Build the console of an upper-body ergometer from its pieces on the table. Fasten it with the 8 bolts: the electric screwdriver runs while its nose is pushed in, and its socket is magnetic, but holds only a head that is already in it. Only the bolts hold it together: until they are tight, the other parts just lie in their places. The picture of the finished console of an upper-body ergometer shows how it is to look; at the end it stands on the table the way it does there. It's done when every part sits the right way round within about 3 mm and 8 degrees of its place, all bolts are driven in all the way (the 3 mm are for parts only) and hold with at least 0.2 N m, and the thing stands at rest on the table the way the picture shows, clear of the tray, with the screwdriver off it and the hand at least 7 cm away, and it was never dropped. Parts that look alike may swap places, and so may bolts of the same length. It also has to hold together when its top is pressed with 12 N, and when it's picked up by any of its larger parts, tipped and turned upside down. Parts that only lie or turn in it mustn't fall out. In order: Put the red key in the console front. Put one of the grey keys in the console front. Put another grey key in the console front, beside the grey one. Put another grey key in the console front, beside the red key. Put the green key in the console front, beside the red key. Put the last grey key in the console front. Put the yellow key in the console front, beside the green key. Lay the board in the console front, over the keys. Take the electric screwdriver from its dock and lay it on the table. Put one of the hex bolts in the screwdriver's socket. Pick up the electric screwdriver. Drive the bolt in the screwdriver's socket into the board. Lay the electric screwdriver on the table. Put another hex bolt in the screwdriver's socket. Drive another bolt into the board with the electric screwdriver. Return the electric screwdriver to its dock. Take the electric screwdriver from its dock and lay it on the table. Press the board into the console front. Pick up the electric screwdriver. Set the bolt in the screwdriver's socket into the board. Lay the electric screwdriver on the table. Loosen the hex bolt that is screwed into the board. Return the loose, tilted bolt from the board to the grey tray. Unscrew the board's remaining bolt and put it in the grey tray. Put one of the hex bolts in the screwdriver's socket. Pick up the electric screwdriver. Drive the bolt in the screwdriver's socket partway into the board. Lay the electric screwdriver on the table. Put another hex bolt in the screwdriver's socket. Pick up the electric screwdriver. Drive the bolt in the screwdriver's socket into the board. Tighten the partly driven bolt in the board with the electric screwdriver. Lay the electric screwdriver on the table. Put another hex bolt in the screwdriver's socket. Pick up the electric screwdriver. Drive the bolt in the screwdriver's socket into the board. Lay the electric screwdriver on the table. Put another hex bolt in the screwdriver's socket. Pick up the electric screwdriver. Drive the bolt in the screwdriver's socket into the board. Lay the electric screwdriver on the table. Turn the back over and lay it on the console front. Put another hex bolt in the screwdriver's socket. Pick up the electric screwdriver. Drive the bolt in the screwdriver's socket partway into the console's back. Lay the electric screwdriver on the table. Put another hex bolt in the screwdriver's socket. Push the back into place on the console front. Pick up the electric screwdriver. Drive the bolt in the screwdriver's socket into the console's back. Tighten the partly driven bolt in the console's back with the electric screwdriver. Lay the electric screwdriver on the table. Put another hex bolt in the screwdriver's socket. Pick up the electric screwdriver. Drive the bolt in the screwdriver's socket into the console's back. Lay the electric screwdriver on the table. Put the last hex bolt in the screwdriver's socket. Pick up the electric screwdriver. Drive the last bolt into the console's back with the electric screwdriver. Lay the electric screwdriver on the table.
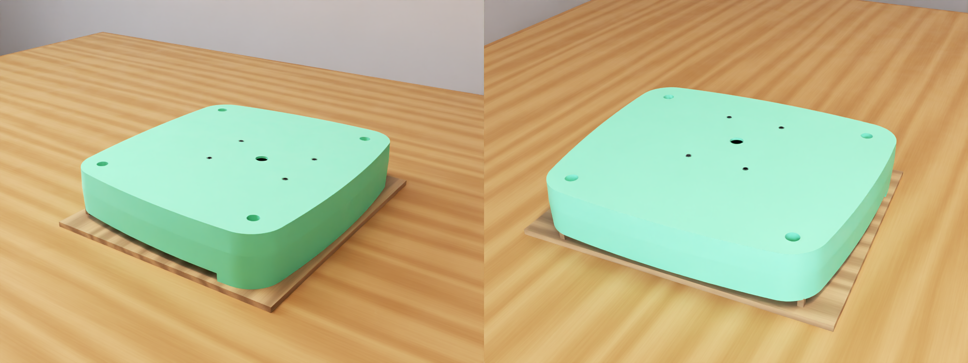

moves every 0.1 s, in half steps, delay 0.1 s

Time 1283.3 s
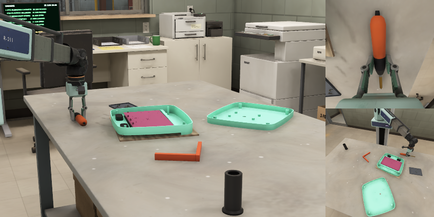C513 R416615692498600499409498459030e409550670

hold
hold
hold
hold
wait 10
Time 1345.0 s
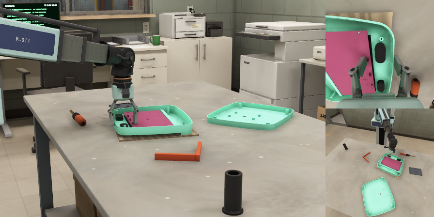C513 R464610651499600498403499475068e448545633

R500500500500500500514
R500500500500500500511
hold
hold
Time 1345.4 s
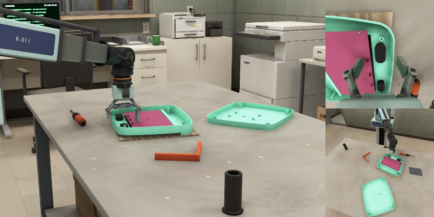C513 R464610651499600498403499475082e448545633

hold
hold
hold
hold
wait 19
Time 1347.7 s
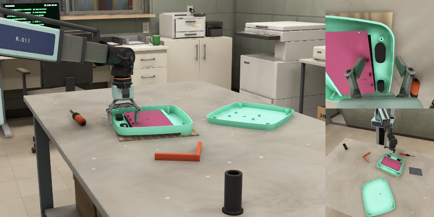C513 R464610651499600498403499475080e448545633

hold
hold
hold
hold
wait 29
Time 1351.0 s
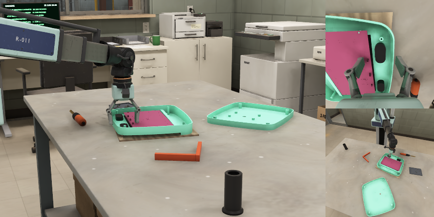C513 R464610651499600498403499475080e448545633

hold
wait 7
R500500500500500500460
R500500500500500500460
R500500500500500500460
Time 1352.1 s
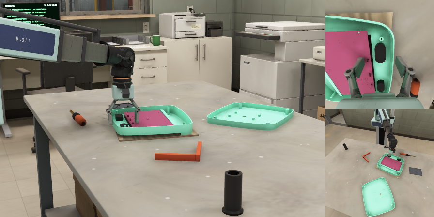C513 R464610651499600498403499475079e448545633

R500500500500500500460
R500500500500500500460
R500500500500500500460
hold
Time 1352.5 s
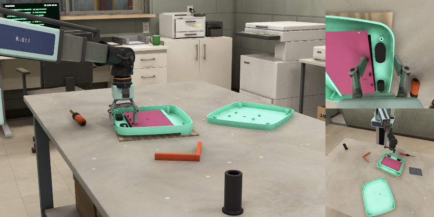C513 R464610651499600498403499475068e448545633

hold
hold
hold
hold
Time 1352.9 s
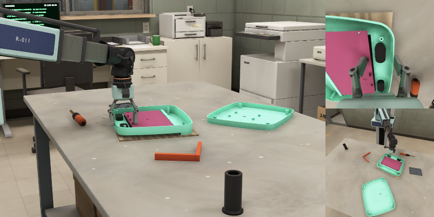C513 R464610651499600498403499475068e448545633

hold
hold
hold
hold
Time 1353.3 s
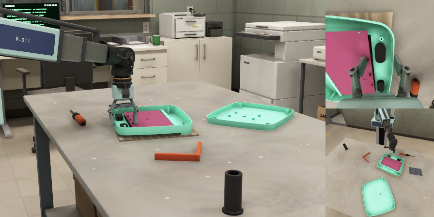C513 R464610651499600498403499475068e448545633

hold
hold
hold
hold
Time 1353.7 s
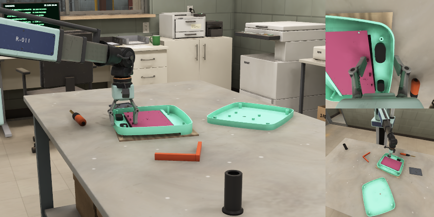C513 R464610651499600498403499475068e448545633

hold
hold
hold
hold
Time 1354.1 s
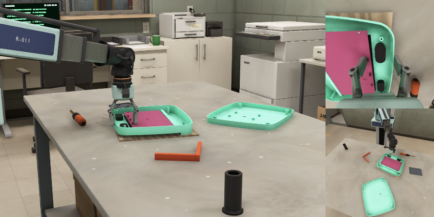C513 R464610651499600498403499475068e448545633

hold
hold
hold
hold
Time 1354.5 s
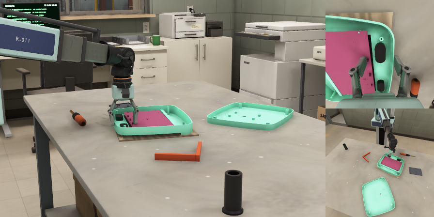C513 R464610651499600498403499475068e448545633

hold
hold
hold
hold
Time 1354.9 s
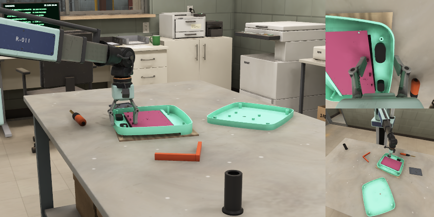C513 R464610651499600498403499475068e448545633

hold
hold
hold
hold
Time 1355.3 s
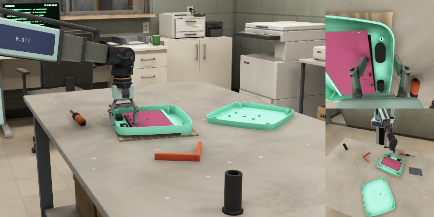C513 R464610651499600498403499475068e448545633

hold
hold
hold
hold
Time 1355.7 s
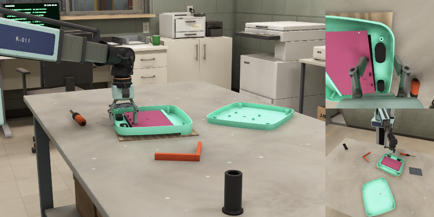C513 R464610651499600498403499475068e448545633

hold
hold
hold
hold
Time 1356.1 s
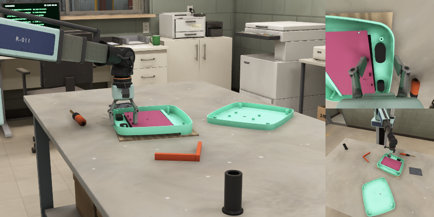C513 R464610651499600498403499475068e448545633

hold
hold
hold
hold
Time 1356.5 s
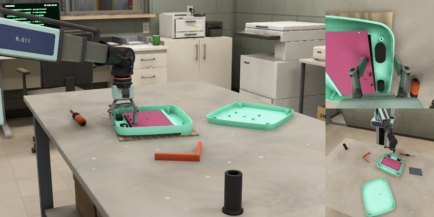C513 R464610651499600498403499475068e448545633

hold
hold
hold
R500500500500500500514
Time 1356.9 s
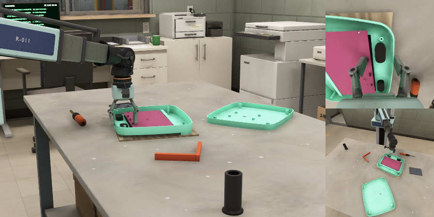C513 R464610651499600498403499475068e448545633

R500500500500500500510
hold
hold
R500500500500500500460
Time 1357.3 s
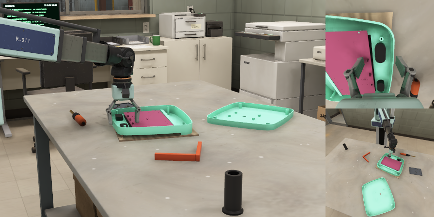C513 R464610651499600498403499475081e448545633

R500500500500500500460
R500502500500500500460
R500502500500500500460
R500502500500500500460
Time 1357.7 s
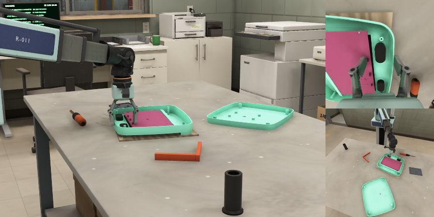C513 R464610651499600498403499475068e448545633

hold
hold
hold
hold
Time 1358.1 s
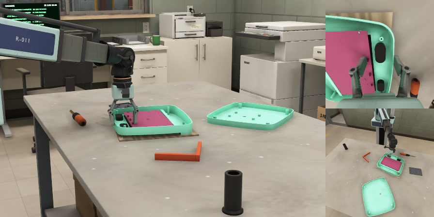C513 R464610651499600498403499475068e448545633

hold
hold
hold
hold
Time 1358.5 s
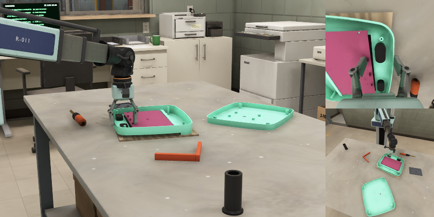C513 R464610651499600498403499475068e448545633

hold
hold
hold
hold
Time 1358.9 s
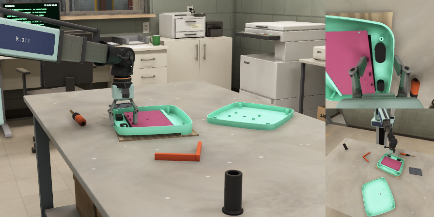C513 R464610651499600498403499475068e448545633

hold
hold
hold
hold
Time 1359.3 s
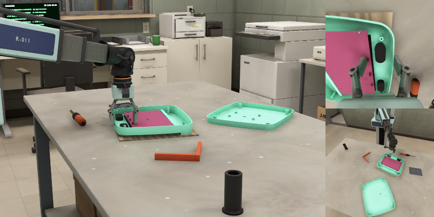C513 R464610651499600498403499475068e448545633

hold
hold
hold
hold
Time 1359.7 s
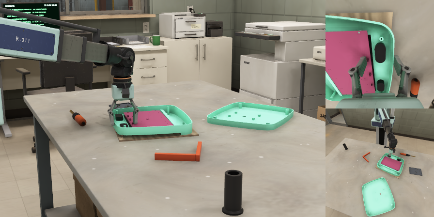C513 R464610651499600498403499475068e448545633

hold
hold
hold
hold
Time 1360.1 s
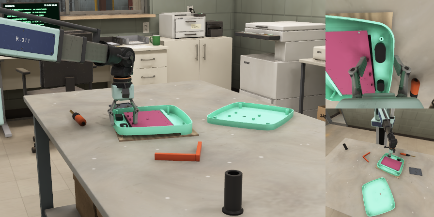C513 R464610651499600498403499475068e448545633

hold
hold
hold
hold
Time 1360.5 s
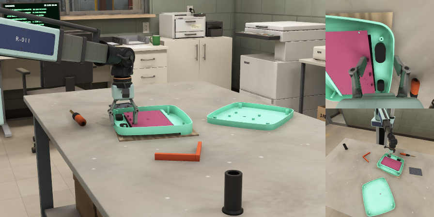C513 R464610651499600498403499475068e448545633

hold
hold
hold
hold
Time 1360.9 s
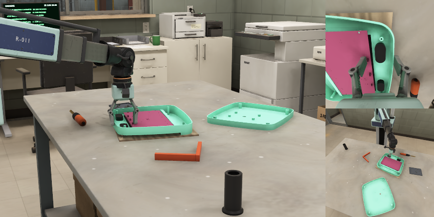C513 R464610651499600498403499475068e448545633

hold
hold
hold
hold
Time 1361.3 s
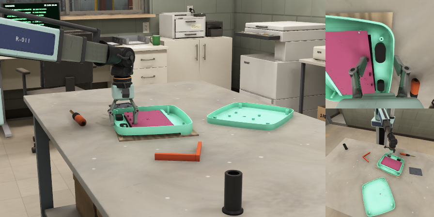C513 R464610651499600498403499475068e448545633

hold
hold
hold
hold
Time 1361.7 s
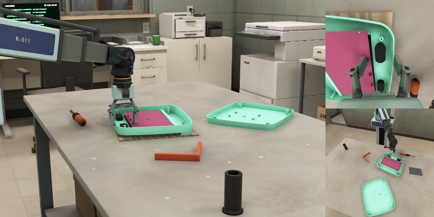C513 R464610651499600498403499475068e448545633

hold
hold
hold
hold
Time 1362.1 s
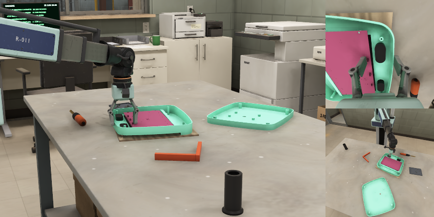C513 R464610651499600498403499475068e448545633

hold
R500502500500500500514
R500502500500500500510
hold
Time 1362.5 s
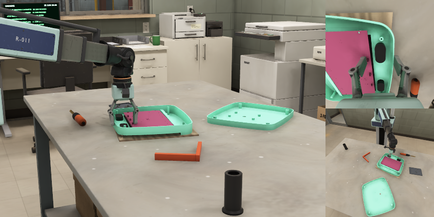C513 R464610651499600498403499475068e448545633

hold
hold
hold
R500500500500500500460
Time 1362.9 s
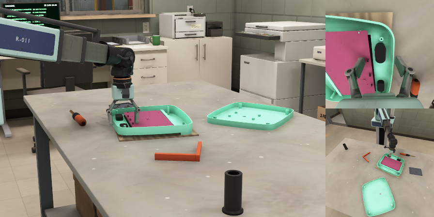C513 R464610651499600498403499475079e448546633

R500500500500500500460
R500500500501500502460
R500500500500500500460
R500500500500500500460
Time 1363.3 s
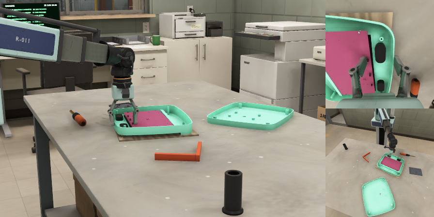C513 R464610651499600499403499475068e448545633

hold
hold
hold
hold
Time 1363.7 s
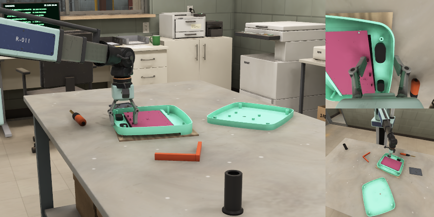C513 R464610651499600499403499475068e448545633

hold
hold
hold
hold
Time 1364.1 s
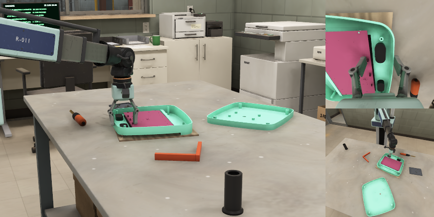C513 R464610651499600499403499475068e448545633

hold
hold
hold
hold
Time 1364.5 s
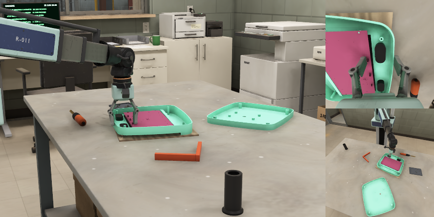C513 R464610651499600499403499475068e448545633

hold
hold
hold
hold
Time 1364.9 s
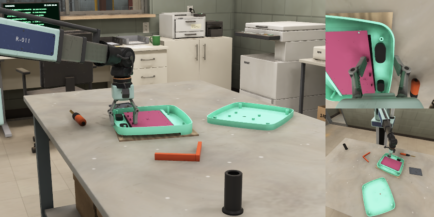C513 R464610651499600499403499475068e448545633

hold
hold
hold
hold
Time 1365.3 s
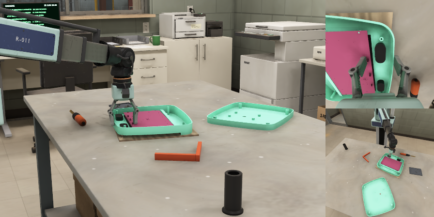C513 R464610651499600499403499475068e448545633

hold
hold
hold
hold
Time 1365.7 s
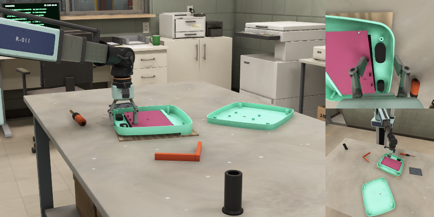C513 R464610651499600499403499475068e448545633

hold
hold
hold
hold
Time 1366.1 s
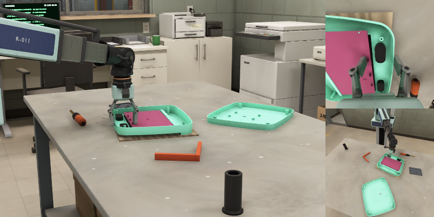C513 R464610651499600498403499475068e448545633

hold
hold
hold
hold
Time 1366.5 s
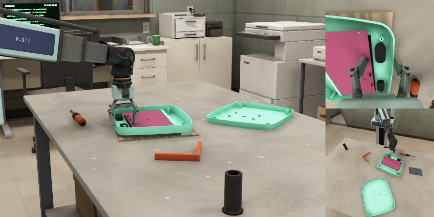C513 R464610651499600499403499475068e448545633

hold
hold
hold
hold
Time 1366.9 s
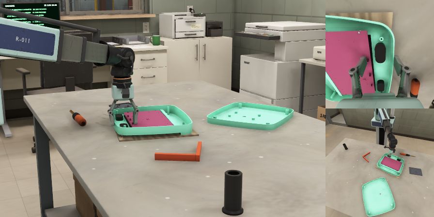C513 R464610651499600498403499475068e448545633

hold
hold
hold
hold
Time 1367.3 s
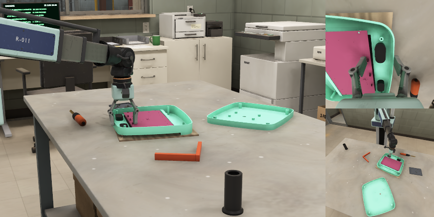C513 R464610651499600498403499475068e448545633

hold
hold
hold
hold
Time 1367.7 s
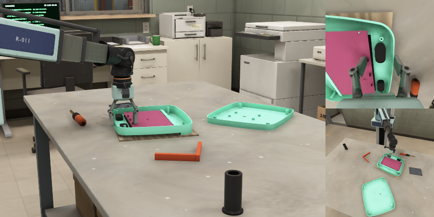C513 R464610651499600499403499475068e448545633

hold
R500500500501500502514
R500500500501500502510
hold
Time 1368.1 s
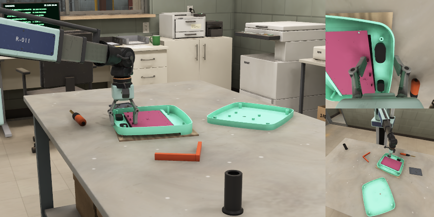C513 R464610651499600498403499475068e448545633

hold
hold
R500500500500500500460
R500500500500500500460
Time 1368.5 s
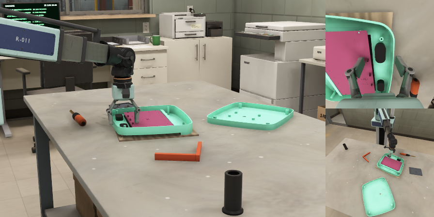C513 R464610651499600499403498475079e448545633

R500500500500500500460
R500500500500500500460
R500500500500500500460
hold
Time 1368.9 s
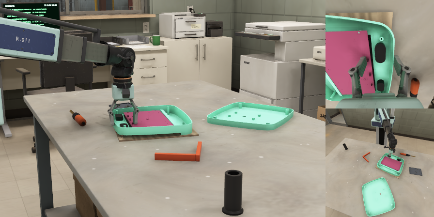C513 R464610651499600499403498475068e448545633

hold
hold
hold
hold
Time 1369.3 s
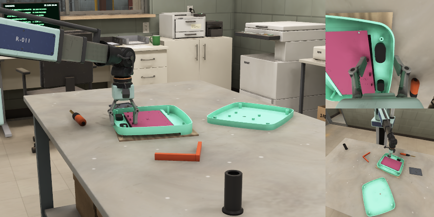C513 R464610651499600499403498475068e448545633

hold
hold
hold
hold
